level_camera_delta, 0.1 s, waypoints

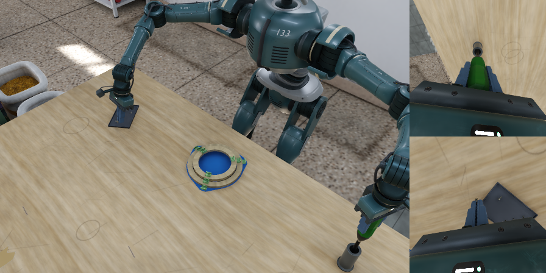R -377 941 1028, -20 96 -18, -66 0 75, 2. L 386 770 432, 0 100 0, -93 0 -38, 33. Base. Camera 1759, -2 72 70, 100 3 0

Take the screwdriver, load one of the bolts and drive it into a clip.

R522489453484465512498 L492466507501501500467 B500500500
